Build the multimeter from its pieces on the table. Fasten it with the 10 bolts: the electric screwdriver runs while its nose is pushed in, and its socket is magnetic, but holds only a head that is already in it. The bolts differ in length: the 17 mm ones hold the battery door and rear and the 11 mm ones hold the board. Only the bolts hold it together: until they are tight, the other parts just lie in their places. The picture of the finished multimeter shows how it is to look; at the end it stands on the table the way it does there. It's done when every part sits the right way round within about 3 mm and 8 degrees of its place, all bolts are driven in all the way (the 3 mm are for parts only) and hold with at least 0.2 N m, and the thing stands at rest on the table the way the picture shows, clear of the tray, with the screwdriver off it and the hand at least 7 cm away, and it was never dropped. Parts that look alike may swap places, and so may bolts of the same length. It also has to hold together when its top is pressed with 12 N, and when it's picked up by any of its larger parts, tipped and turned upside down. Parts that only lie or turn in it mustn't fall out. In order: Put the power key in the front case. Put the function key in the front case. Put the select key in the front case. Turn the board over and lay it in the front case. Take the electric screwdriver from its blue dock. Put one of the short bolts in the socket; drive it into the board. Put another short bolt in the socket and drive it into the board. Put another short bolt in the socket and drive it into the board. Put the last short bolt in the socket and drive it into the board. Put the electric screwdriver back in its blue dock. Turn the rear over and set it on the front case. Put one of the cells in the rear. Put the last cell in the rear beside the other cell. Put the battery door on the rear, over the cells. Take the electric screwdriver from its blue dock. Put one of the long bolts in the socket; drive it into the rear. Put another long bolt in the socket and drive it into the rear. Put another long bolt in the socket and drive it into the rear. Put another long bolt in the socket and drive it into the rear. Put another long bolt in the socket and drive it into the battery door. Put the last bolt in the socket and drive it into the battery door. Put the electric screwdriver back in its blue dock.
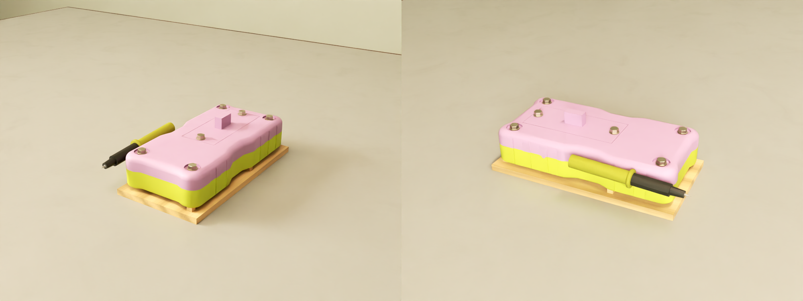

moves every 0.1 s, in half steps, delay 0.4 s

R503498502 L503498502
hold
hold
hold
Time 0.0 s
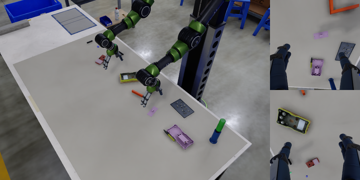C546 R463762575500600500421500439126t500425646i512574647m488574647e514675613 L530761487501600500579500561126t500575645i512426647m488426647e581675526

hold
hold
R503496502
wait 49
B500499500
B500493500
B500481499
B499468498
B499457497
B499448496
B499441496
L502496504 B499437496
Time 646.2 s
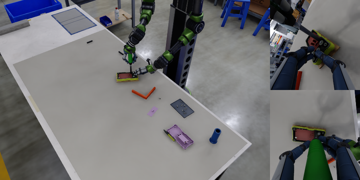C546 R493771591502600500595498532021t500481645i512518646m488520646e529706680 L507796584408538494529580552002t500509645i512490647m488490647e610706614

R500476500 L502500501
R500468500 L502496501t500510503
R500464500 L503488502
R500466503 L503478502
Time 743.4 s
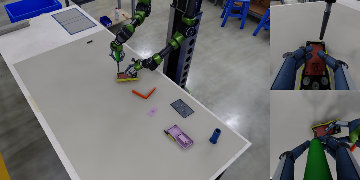C546 R470761586501600502600499491021t500481645i512518646m488520647e519701663 L489790580419559495497504600014t500516645i512485646m488485647e595707604

L601506437481526475500
Rt500510496 L601506437481526475500
L599506435481526475500
L597506434479528476500
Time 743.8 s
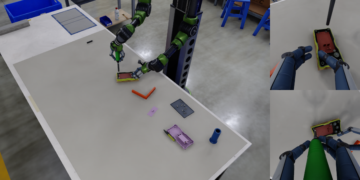C546 R470761586501600502600499491021t500481645i512518646m488520647e519701663 L505790570427568501514514598016t500517646i512484646m488484647e597707605

L597504434479528476500
L600504434480528474500
L603502433481528475500
L603504436481528475500
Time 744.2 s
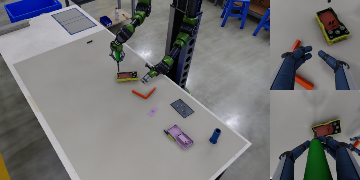C546 R470761586501600502600499491021t500481645i512518646m488520647e519701663 L523792558437578503531521593016t500517646i512484646m488484647e597707604

L602504438481528475500
L600504441480528474500
L600502441480528474500
L602504441479528476500
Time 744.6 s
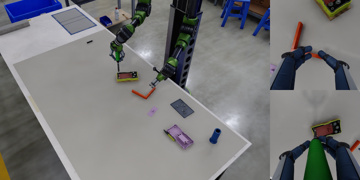C546 R470761586501600502600499491021t500481645i512518646m488520647e519701663 L541793546449586503549526583016t500517646i512484646m488484647e596707601

L607506439480528477500
L609506438481528475500
L604506439481528475500
L593510443480526477500
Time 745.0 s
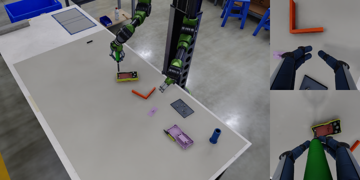C546 R470761586501600502600499491021t500481645i512518646m488520647e519701663 L559794535462593500566526571016t500517646i512484646m488484647e596707598

L578516452483522479500
L556520468488516486500
L532520482
L513514493495504496500
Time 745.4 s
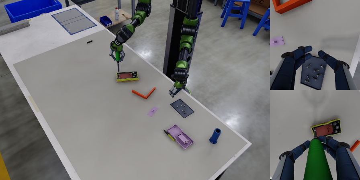C546 R470761586501600502600499491021t500481645i512518646m488520647e519701663 L577795524475597495579523556016t500517646i512484646m488484647e597706595

hold
hold
hold
hold
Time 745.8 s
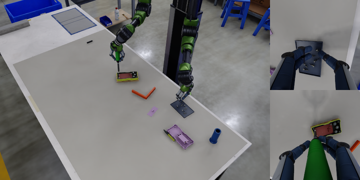C546 R470761586501600502600499491021t500481645i512518646m488520647e519701663 L587798518481598491586521547016t500517646i512484646m488484647e597706593

hold
hold
hold
L499502502
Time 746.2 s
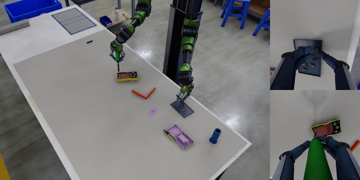C546 R470761586501600502600499491021t500481645i512518646m488520647e519701663 L587799518482598490586520547016t500517646i512484646m488484647e597706593

L499506502
Rm500489496 L499508502
L497506500
L491504498
L484500495
L479498491
L477496490
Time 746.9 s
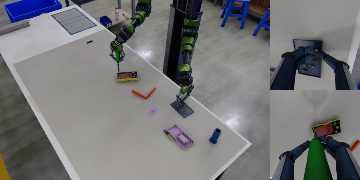C546 R470761586501600502600499491021t500481645i512518646m488520647e519701663 L587800518482598490586520547016t500517646i512484646m488484647e596706592

L477498490
L477498490
L477498490
L479498491
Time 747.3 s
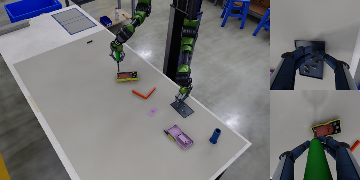C546 R470761586501600502600499491021t500481645i512518646m488520647e519701663 L584801516482598490586520547016t500517646i512484646m488484647e595706590

L485498493
L491496495
L496486499
L499472494
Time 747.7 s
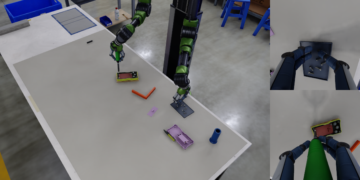C546 R470761586501600502600499491021t500481645i512518646m488520647e519701663 L580801514482598490586520547016t500517645i512484646m488484647e594705586

L507456485
L514448475
L517454475
L513466480
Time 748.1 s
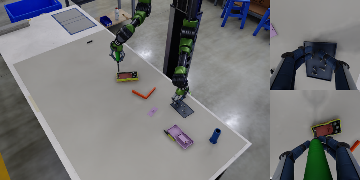C546 R470761586501600502600499491021t500481645i512518646m488520647e519701663 L578800513482598490586520547016t500517645i512484646m488484647e594705586

L509480489
hold
L502496501
hold
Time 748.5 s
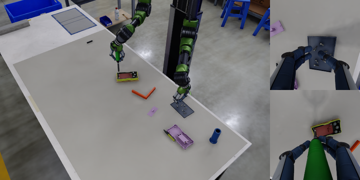C546 R470761586501600502600499491021t500481645i512518646m488520647e519701663 L580792509482598490586521547016t500517645i512484646m488484647e594705585

hold
hold
hold
hold
hold
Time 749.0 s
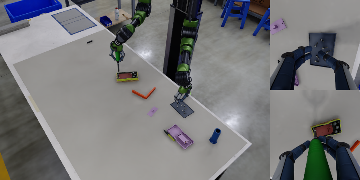C546 R470761586501600502600499491021t500481645i512518646m488520647e519701663 L581791508482598490586520547016t500517645i512484646m488484647e594704585

hold
hold
Ri500495498
Rm500489497
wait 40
R502496501 L500498503500498500500t500497500i500503500m500504500
R509494495498500499500 L502498504501492498500t500495498i500503499m500504498
R520488485497498495500 L503498505501482498500t500487495i500510497m500511496
R540482468495498491500 L507500508504462498500t500481491i500515494m500516494
R559478454493496487500 L507502511506446499500t500485493i500512495m500512495
R577476441491496483500 L509504515508432499500t500509505i500495503m500494503
R587476434490494480500 L508506516511426499500
R591472432489496479500 L509504517511424499500m500493503
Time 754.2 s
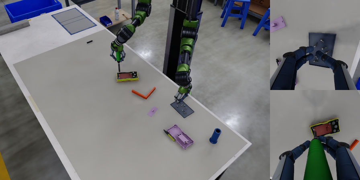C546 R473760583504600501600497491021t500481645i512517646m488520647e519700662 L581791508484598489581519555000t500504641i512493644m488494644e594704584

R593470436489494479500 L506504518511424499500
R591468436489496479500 L506504518511424499500
R586470435489494479500 L506504518511424499500
R584472431489496479500 L506504518511424499500
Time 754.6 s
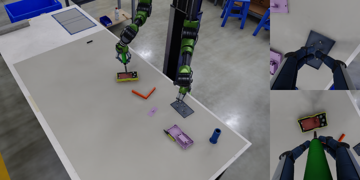C546 R487756572514599496599486495021t500481645i512517646m488520647e521698656 L583792510490599489551515585006t500512645i512489646m488490646e594703581

R584474431488494480500 L506504518510424497500
R583470433488496480500 L509504517510422497500
R581468436489496481500 L509504517510422497500
R565472449492496484500 L509504517510424500500
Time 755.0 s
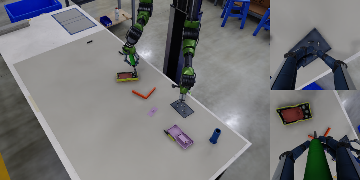C546 R503752560527596490596473499021t500481645i512517646m488520647e523695650 L584793513496600492508509599008t500513646i512489647m488488647e596703579

R547480466494496488500 L509504517508430499500
R524488483 L508502516507442501500
L504502511506458499500
L502500507503476500500
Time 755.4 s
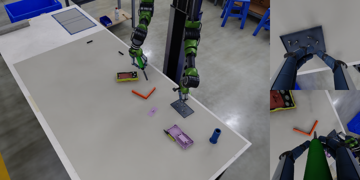C546 R517747548537592485593463503021t500481645i512517646m488520647e525691642 L585794516500600497462503592008t500513646i512489647m488488647e598703581

hold
hold
hold
hold
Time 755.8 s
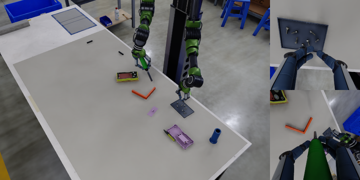C546 R520746545540590485592460505021t500481645i512517646m488520647e525690641 L586795518501600501437500578008t500513646i512489647m488488647e599704583

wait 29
L497502500
L491510498500498500500
L485522493499496502500
L480530490499494502500
L483530489
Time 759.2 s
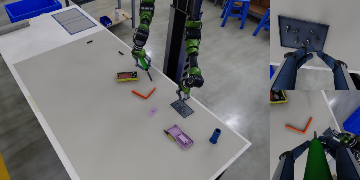C546 R520746545540590485592460505021t500481645i512517646m488520647e525690641 L586795518501600501436500577008t500513646i512489647m488488647e599704583

L489524494
L497514498
hold
hold
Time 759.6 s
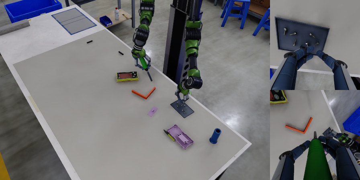C546 R520746545540590484592460505021t500481645i512517646m488520647e525690641 L584799516500600501435500576008t500513646i512489647m488488647e598703578

hold
hold
hold
hold
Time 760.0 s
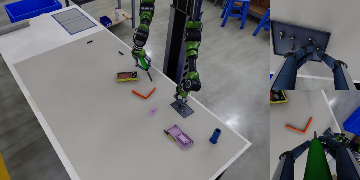C546 R520746545540590485592460505021t500481645i512517646m488520647e525690641 L583802515500600500434500575008t500513646i512489647m488488647e598702576

hold
L498500503
Ri500496498
L499502504
L500502503
hold
L502502501
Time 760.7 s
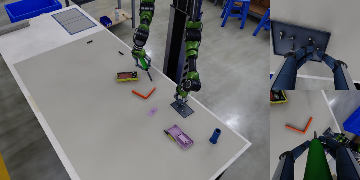C546 R520746545540590485592460505021t500481645i512517646m488520647e525690641 L582802515500600500434500575008t500513646i512489647m488488647e598702576

L500498503
Ri500496499
L500498503
hold
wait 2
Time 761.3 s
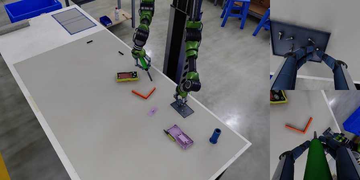C546 R520746545540590484592460505021t500481645i512518646m488520647e525690641 L582803515500600500434500575008t500513646i512489647m488488647e598702576

hold
Lt500495500i500505500m500505500
hold
Lt500494500i500505500m500505500
Lt500499500i500501500m500501500
Lt500495498i500504499m500504499
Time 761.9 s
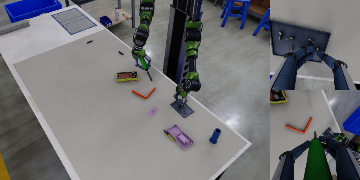C546 R520746545540590484592460505021t500481645i512518646m488520647e525690641 L582803515500600500434500575006t500512646i512489647m488489647e598702576

Lt500490495i500508497m500508497
Lt500485492i500512494m500512494
L500498503t500487493i500511495m500511495
L500500503
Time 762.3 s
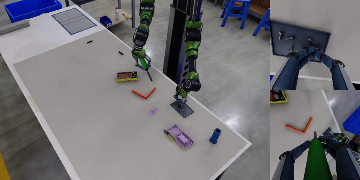C546 R520746545540590485592460505021t500481645i512518646m488520647e525690641 L582803515500600500434500575000t500507645i512494647m488493647e598702576

hold
hold
hold
hold
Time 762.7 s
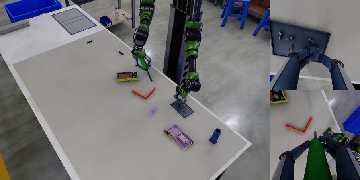C546 R520746545540590485592460505021t500481645i512518646m488520647e525690641 L582803515500600500434500575000t500503643i512497645m488497645e598702576

hold
hold
hold
hold
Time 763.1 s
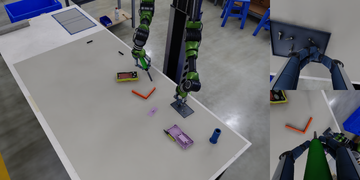C546 R520746545540590485592460505021t500481645i512518646m488520647e525690641 L582803515500600500434500575000t500503643i512497645m488497645e598702575

hold
Lt500494497i500505497m500504497
L503498502t500504501i500497500m500496500
Lt500510502i500491501m500491501
Lt500511502i500489502
L500498503t500508502i500492502
Lt500505502m500497501
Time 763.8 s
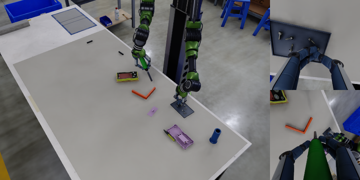C546 R520746545540590485592460505021t500481645i512518646m488520647e525690641 L582803515500600500434500575000t500503643i512497645m488496645e598702575

Li500497501
Lt500504501
hold
Li500498500
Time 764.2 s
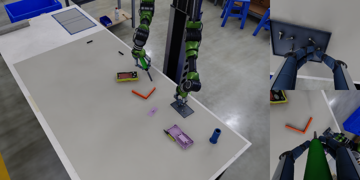C546 R520746545540590484592460505021t500481645i512518646m488520647e525690641 L583803515500600500434500575007t500512645i512489646m488488646e598702575

L499502502t500503501
hold
L499498504i500498501
L502492507i500500501
L507476511i500501500
L511462511t500500501
L515450514t500498500
L515450517t500498499
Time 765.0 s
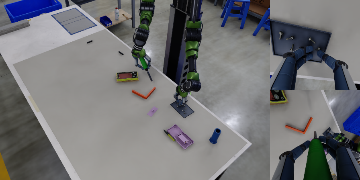C546 R520746545540590484592460505021t500481645i512518646m488520647e525690641 L583803515500600500434500575011t500515646i512486647m488488647e598702576

L512458514
L507472511
L505484507
hold
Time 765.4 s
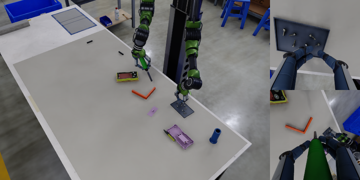C546 R520746545540590485592460505021t500481645i512518646m488520647e525690641 L585797517500600500434500575011t500515646i512487647m488488647e599704583

hold
L500498503
hold
hold
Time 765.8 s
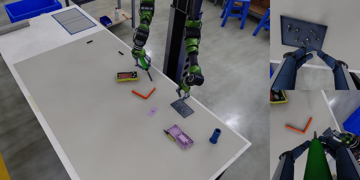C546 R520746545540590485592460505021t500481645i512518646m488520647e525690641 L586792518500600500434500575010t500514645i512487647m488488647e599705585

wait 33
Rm500488496
hold
L497502500498502499500t500499500i500501500
L491512498498508499500
L482528494498516499500
L479542488500524500500
L479546488500524500500
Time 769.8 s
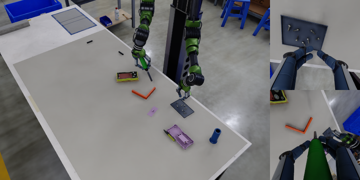C546 R520746545540590485592460505021t500481645i512518646m488520647e525690641 L586792518500600500434500575010t500514645i512487647m488488647e599705585

L486538492
L493524499499508502500
hold
hold
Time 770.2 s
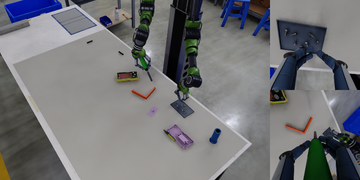C546 R520746545540590484592460505021t500481645i512518646m488520647e525690641 L583797517501600500442501581008t500513645i512488647m488488647e597703578

hold
hold
hold
hold
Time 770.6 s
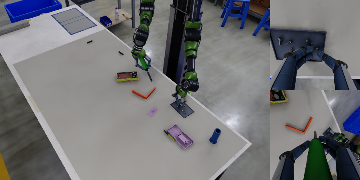C546 R520746545540590484592460505021t500481645i512518646m488520647e525690641 L582802516500600500446500584008t500513645i512488647m488488647e597702575

hold
L500500503
L500502503
L500502500
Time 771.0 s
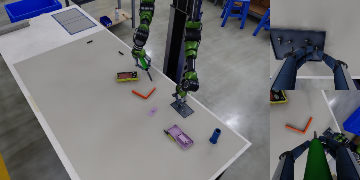C546 R520746545540590485592460505021t500481645i512518646m488520647e525690641 L582802516500600500446500584008t500513645i512488647m488488647e597702575

L500502500
hold
L499502502
L500498503
hold
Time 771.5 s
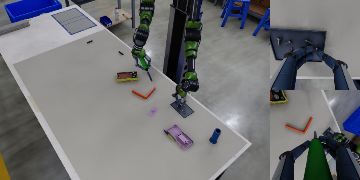C546 R520746545540590484592460505021t500481645i512518646m488520647e525690641 L582802516500600500446500584008t500513645i512488647m488488647e597701574

hold
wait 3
Lt500501501
hold
L499498502
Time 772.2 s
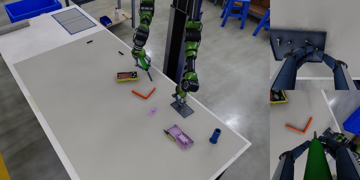C546 R520746545540590484592460505021t500481645i512518646m488520647e525690641 L582803515500600500446500584008t500513646i512488647m488488647e597701574

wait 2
Lt500496500i500503500m500503500
Lt500494500i500505500m500505500
Li500505500m500505500
L502498501t500495500i500505500m500505500
Lt500497499i500502499m500503499
Lt500491496i500507497m500507497
Lt500486493i500511495m500511495
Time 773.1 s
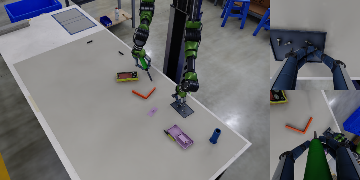C546 R520746545540590484592460505021t500481645i512518646m488520647e525690641 L581803516500600500446500584000t500508646i512492647m488492647e597701574

L500498503t500485492i500512495m500512495
Lt500487493m500510495
L500500503
Lm500510495
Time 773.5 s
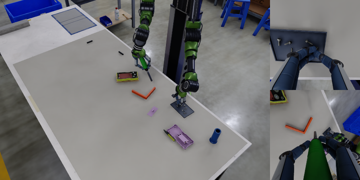C546 R520746545540590485592460505021t500481645i512518646m488520647e525690641 L582803515500600500446500584000t500503644i512496646m488496646e597701574

hold
hold
hold
hold
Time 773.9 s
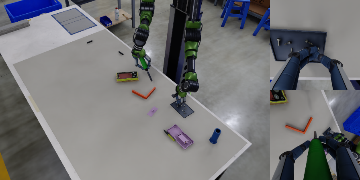C546 R520746545540590484592460505021t500481645i512518646m488520647e525690641 L582803515500600500446500584000t500501643i512498645m488496645e597701574

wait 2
Lt500487492i500510495m500512494
L500496503t500479486i500517491m500519490
L502494504t500476484i500519489m500521489
L502492504t500477484m500520489
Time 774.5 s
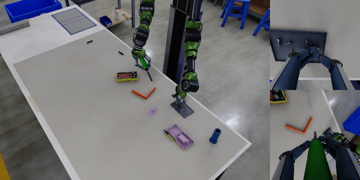C546 R520746545540590485592460505021t500481645i512518646m488520647e525690641 L582803515500600500446500584000t500501643i512498645m488496645e597701574

L500492503t500478485i500518490m500518490
L500490503t500479486i500517490m500517490
L500490503
L500490503
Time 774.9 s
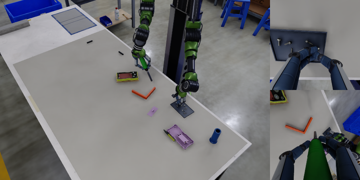C546 R520746545540590485592460505021t500481645i512518646m488520647e525690641 L582803515500600500446500584000t500500643i512499645m488499645e597701574

hold
hold
hold
hold
